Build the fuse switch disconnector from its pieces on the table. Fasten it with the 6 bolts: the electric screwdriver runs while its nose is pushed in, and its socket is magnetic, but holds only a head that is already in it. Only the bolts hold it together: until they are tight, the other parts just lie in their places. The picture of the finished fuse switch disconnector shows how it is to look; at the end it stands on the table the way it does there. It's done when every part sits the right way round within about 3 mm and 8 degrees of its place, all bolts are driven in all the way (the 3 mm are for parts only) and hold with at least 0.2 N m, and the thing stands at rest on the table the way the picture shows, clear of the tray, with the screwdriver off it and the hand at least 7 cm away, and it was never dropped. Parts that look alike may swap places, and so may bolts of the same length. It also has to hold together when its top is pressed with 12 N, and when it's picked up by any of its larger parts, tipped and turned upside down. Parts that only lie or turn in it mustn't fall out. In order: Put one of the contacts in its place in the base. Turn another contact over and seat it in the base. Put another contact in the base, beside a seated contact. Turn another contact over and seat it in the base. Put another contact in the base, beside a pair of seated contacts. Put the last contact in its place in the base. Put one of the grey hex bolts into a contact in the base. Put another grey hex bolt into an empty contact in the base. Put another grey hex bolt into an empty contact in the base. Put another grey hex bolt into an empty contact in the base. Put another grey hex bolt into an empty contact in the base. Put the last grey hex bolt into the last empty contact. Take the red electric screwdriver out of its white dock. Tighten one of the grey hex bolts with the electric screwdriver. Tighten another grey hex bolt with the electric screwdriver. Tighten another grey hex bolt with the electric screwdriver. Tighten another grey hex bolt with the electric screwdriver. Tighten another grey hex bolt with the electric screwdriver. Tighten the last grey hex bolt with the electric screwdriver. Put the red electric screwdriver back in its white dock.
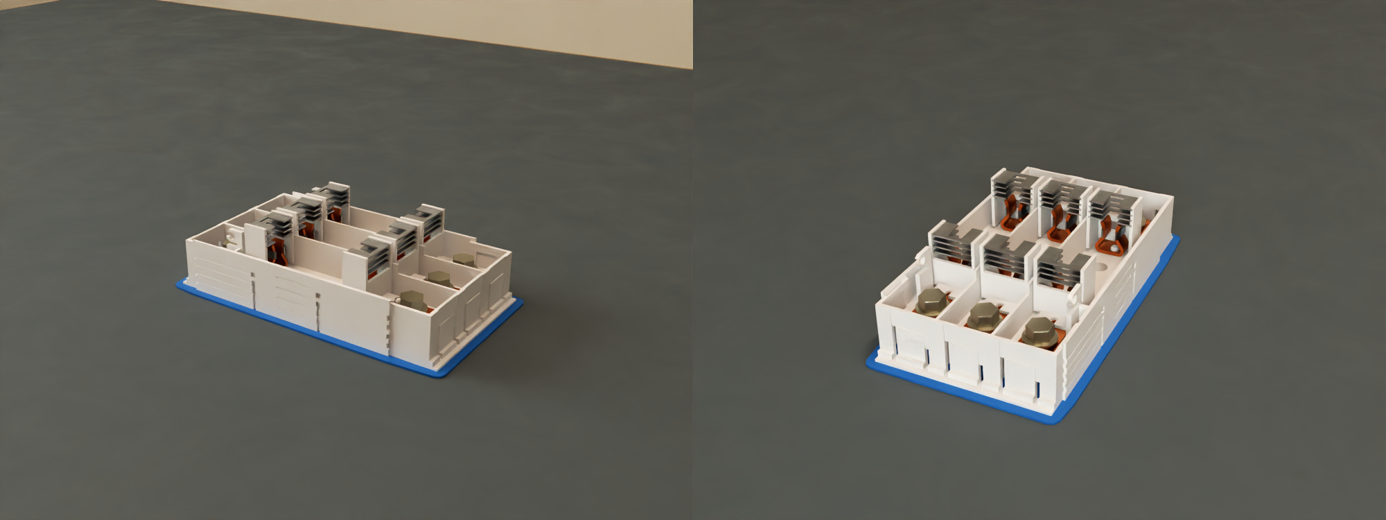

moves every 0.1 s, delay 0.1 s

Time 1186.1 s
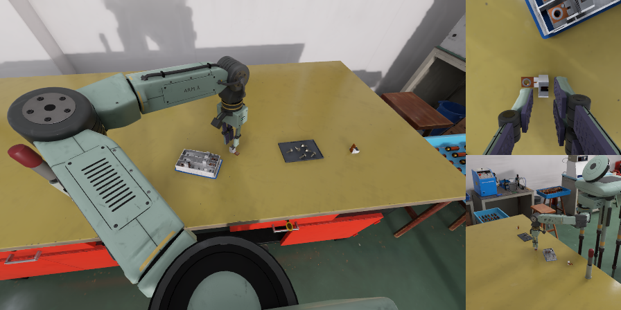C551 R497621367500600500423500564022e429550307

R500513500500499500500
R500508500
R500505500
R499504500
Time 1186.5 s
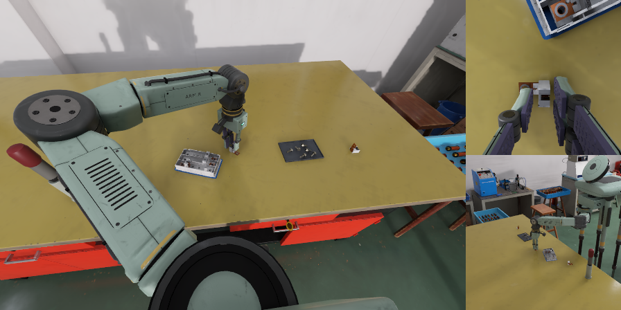C551 R497625367500600500422500563022e430551308

hold
hold
R500500500500500500478
hold
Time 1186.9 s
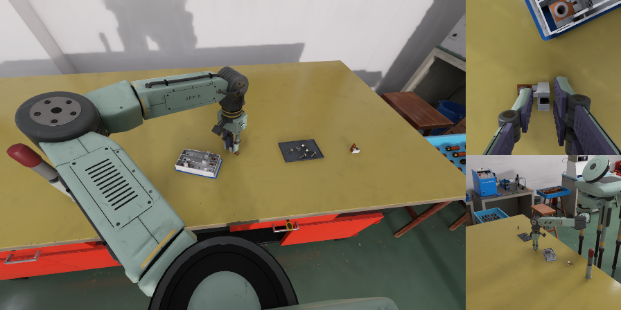C551 R497626367500600500422500563022e429551308

hold
hold
hold
hold
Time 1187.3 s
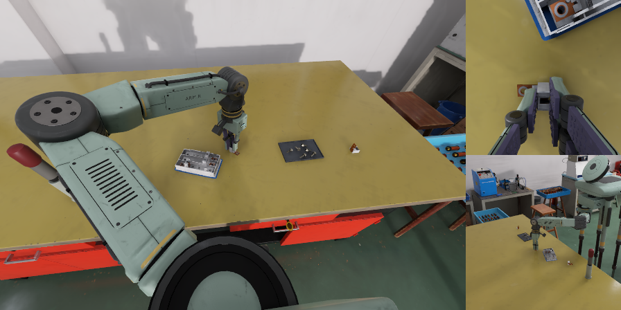C551 R497626367500600500422500563012e429551308

hold
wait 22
R500498500
R501495500
R500490500
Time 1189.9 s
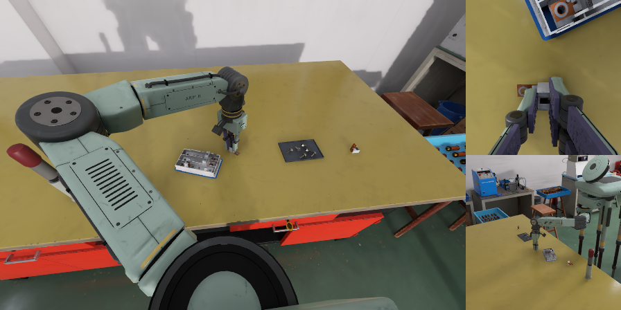C551 R497625367500600500422500563012e430551308

R500484500
R499479500500501500500
R499474500500502500500
R496475499500506500500e500488494
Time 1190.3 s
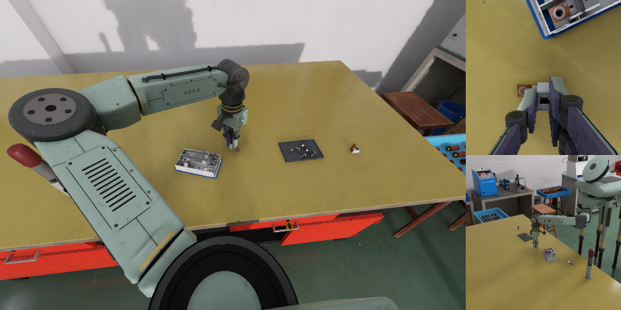C551 R496618367500600500423500564012e430548306

R494479498500512500500
R490485496500520500500
R487492494500528500500
R484497493500533500500e488508489
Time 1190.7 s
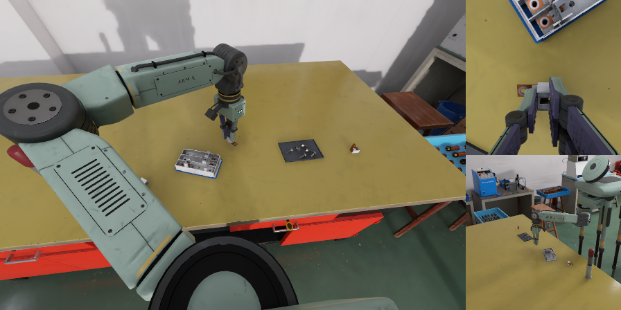C551 R493610366500600501438500579012e427547303

R483499494500536500500
R482499494500538500500e488510489
R482500493499539500500
R482500492499539500500e489510488
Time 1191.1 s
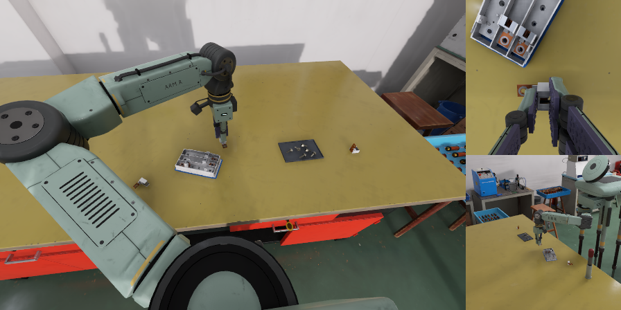C551 R487610364501600501479500598012e423551299

R481500492500539500500
R481500492500539500500
R482500492500538500500e490510487
R482501493500538500500
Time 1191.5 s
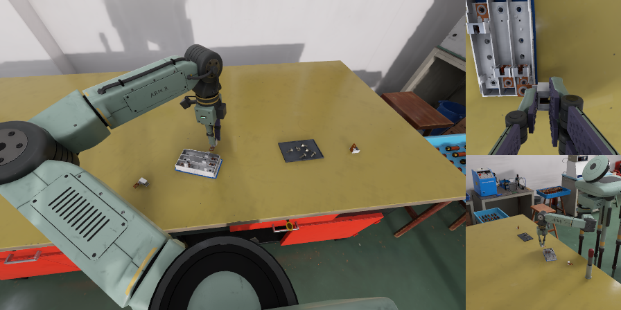C551 R479610360501600500540500592012e417557293

R482500493500539500500e492508488
R481500493499540500500
R481501493499539501500
R482502493500538500500e493510488
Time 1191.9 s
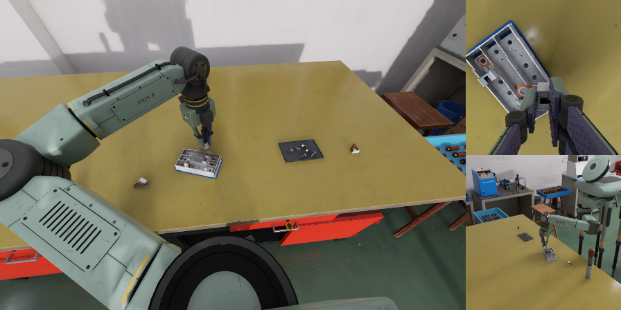C551 R471610357501600499582500557012e414561288

R482501493500538500500
R482501493500538500500e493508487
R483503493500536501500
R486506494500530501500
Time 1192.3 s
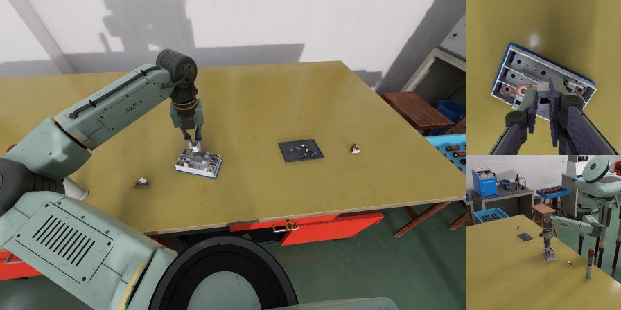C551 R464611354500600499600500507012e411565282

R489508495499524500500
R493508497499515500500e497505494
R497508498500508500500
R500506499
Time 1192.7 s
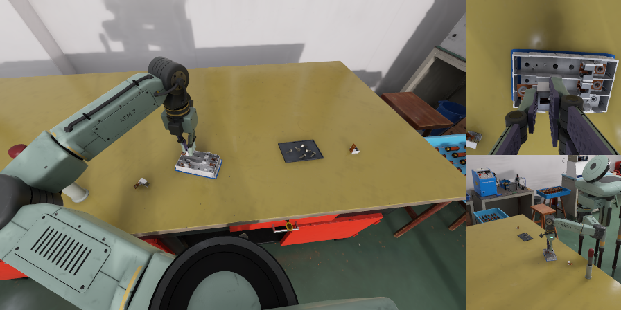C551 R460614353499600499597501478012e409568280

R500504499
hold
hold
hold
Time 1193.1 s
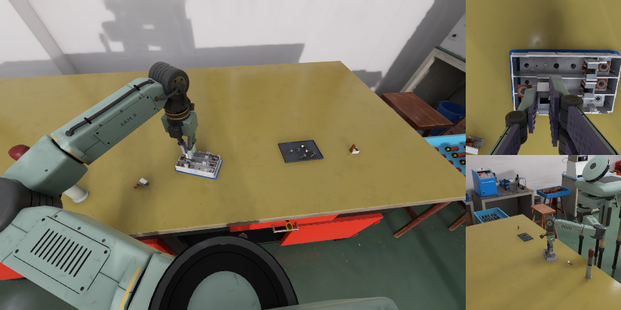C551 R460616352499600499597501476012e409569280

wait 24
R501500500
R502502500500501499500
R502503499
R501504499
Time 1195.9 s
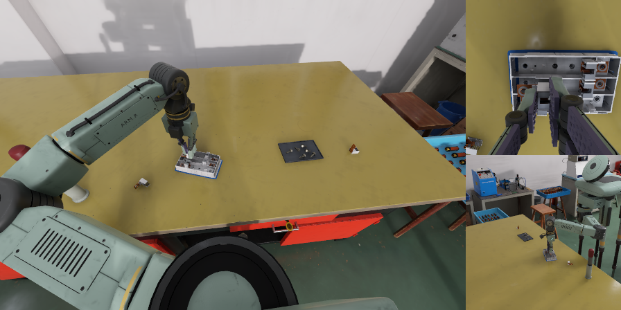C551 R460616352500600499597500476012e409570280

R501505500501500500500
R500506500
R500505500
R500504500
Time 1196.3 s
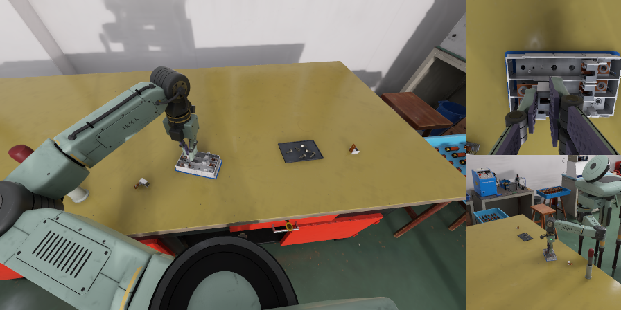C551 R460618352500600500597500476012e409571279

R500503500
R500503500
R500502500
R500503500
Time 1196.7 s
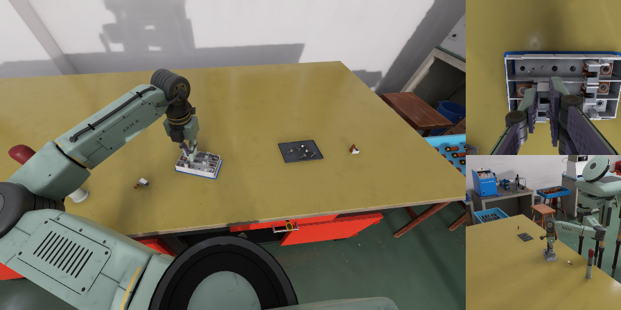C551 R460620352500600500597500476012e409572279

R500504500
R500504500
R500503500
hold
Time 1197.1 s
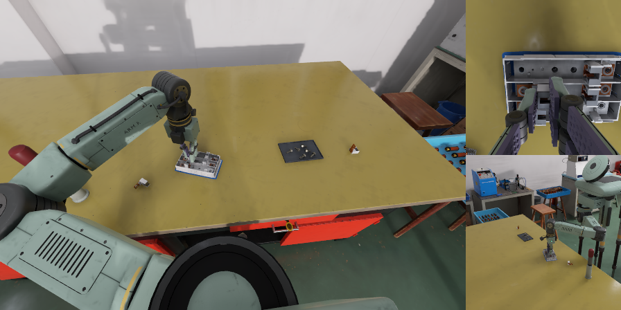C551 R460621352500600500597500476012e409573279

R500501500
R499502500
R498504500
R498504501
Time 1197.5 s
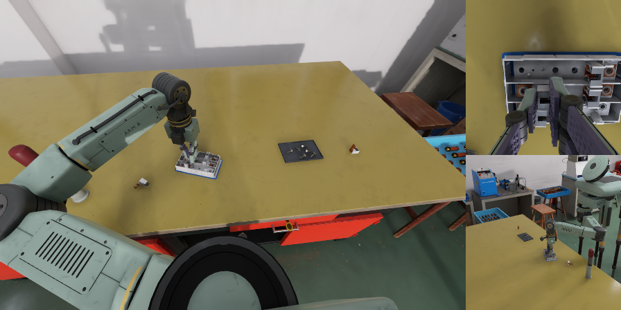C551 R460622352500600500597500476012e409573279

hold
R500502500
R500502500
R500503500
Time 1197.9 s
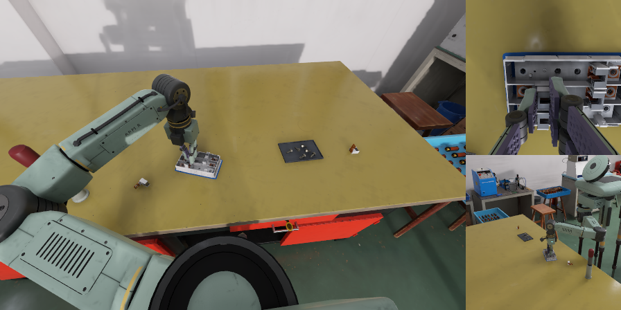C551 R460623352500600500597500476012e409574279

R500500500
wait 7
R500500500500500500514
R500500500500500500507
hold
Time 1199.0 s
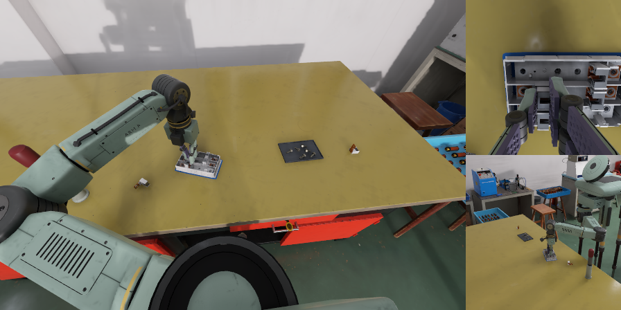C551 R460623352500600500597500476016e409574279

hold
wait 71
R500499500
R500496500
R500492500
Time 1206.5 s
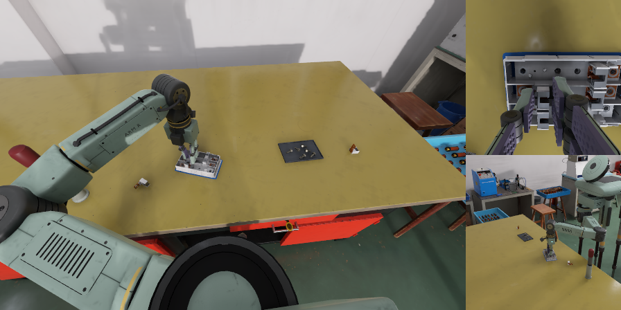C551 R460622352500600500597500476019e409574279

R500488500
R501487500
R501489500
R500493500
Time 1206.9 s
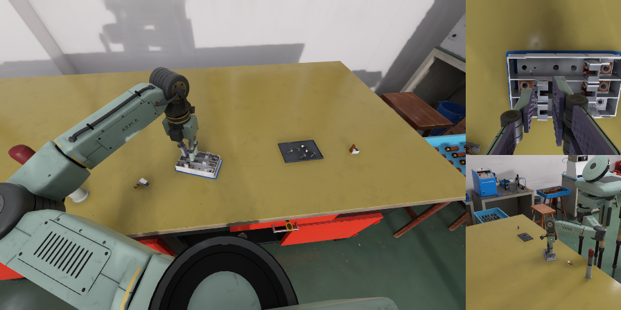C551 R460618352500600500597500476019e409572279

hold
hold
hold
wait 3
B496504500
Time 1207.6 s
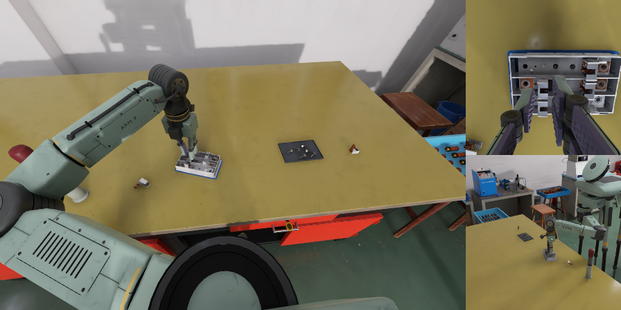C551 R460617352500600500597500476019e409571279

B489512500
B481522500
B474531500
B469536500
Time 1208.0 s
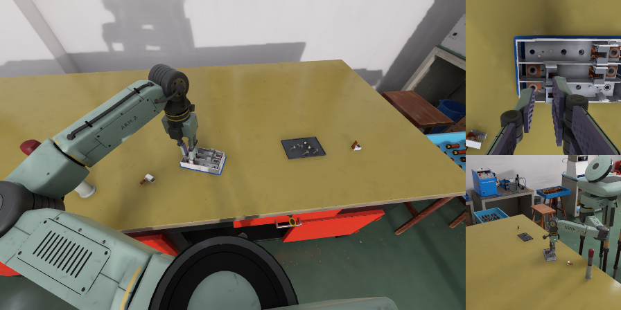C551 R460617352500600500597500476019e409571279

B468537500
B469536499
B473531499
B479524500
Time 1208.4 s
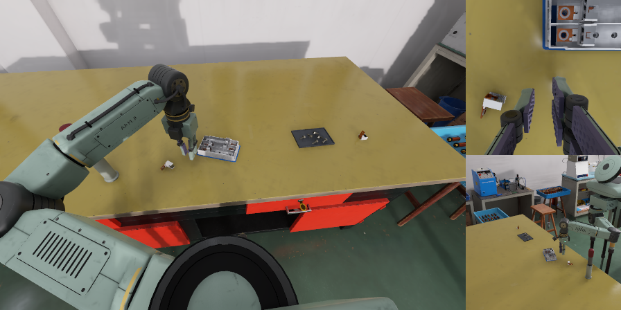C551 R460617352500600500597500476019e411571281

B487515500
hold
R501501501
hold
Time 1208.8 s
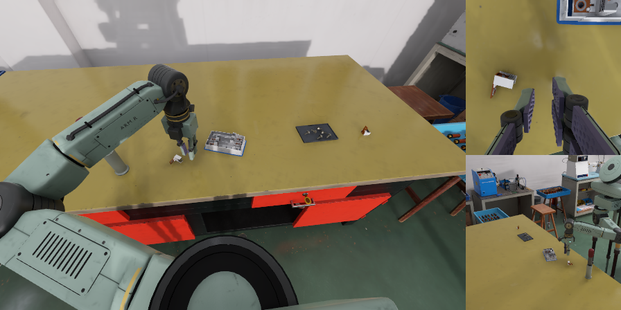C551 R460617352500600500597500476019e409571279

hold
hold
hold
hold
hold
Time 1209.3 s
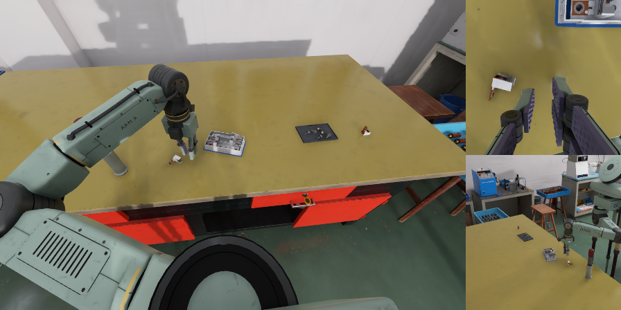C551 R460617352500600500597500476019e409571279

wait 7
R500500500501499500503
R499500500502496499500
R497499500505491499500
R495499500509486498500
